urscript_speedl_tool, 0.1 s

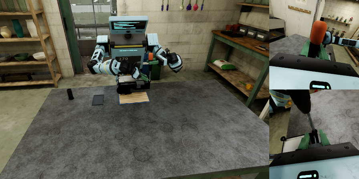R 93 603 1106, 82 56 10, 11 0 -99, 36. L 110 462 1104, -93 0 -37, -37 0 93, 29. Base. Camera 1593, 0 54 84, 100 0 0

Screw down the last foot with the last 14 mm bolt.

speedl(in_tool([0.000, 0.000, 0.000, 0.00, 0.00, 0.00]), a=5) # right
rq_move(173) # right
speedl(in_tool([-0.017, 0.001, 0.005, 0.00, 0.00, 0.00]), a=5) # left
rq_move(254) # left
set_base([0.000, 0.000, 0.00])
